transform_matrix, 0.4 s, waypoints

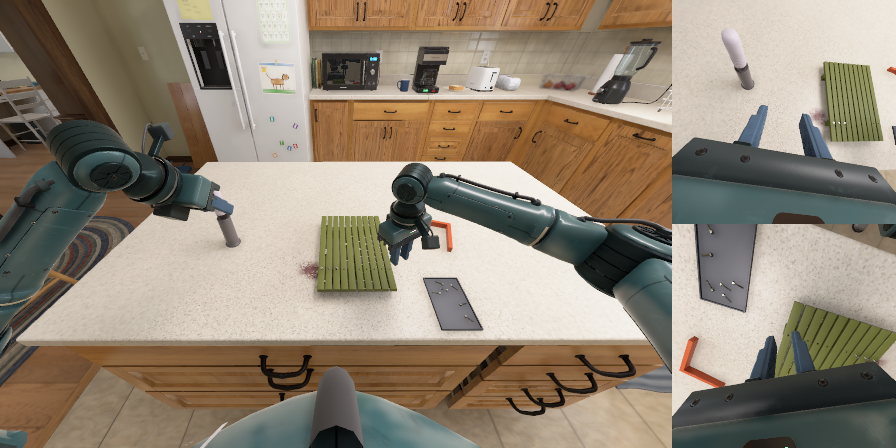R 494 -156 112, 4 -7 -100, -49 87 -9, 22. L 491 246 262, 64 -11 -76, -17 -98 0, 45. Base. Head 0 39. Camera 115 0 521, 78 0 -63, 0 -100 0
right matrix: -0.870 -0.491 0.044 0.494 -0.493 0.867 -0.074 -0.156 -0.002 -0.086 -0.996 0.112; gripper: 0.022
left matrix: 0.752 -0.174 0.636 0.491 -0.136 -0.985 -0.109 0.246 0.645 -0.004 -0.764 0.262; gripper: 0.045
base: 0.000 0.000 0.000
head: 0.001 0.679

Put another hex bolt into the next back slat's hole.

right matrix: -0.685 -0.651 -0.327 0.488 -0.564 0.758 -0.328 -0.268 0.462 -0.040 -0.886 0.080
head: -0.001 0.679
